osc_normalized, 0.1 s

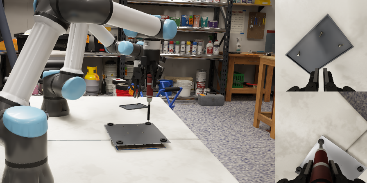R 507 133 222, 0 0 -100, 66 -75 0, 32. L 506 548 82, -12 -20 -97, 96 -29 -6, 8. Camera 232 -1391 485, 14 97 -19, 99 -13 4

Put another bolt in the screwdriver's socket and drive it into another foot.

[0.000, 0.000, 0.000, 0.000, 0.000, 0.000, 0.49, 0.011, 0.075, -0.010, 0.045, -0.045, -0.151, 0.79]
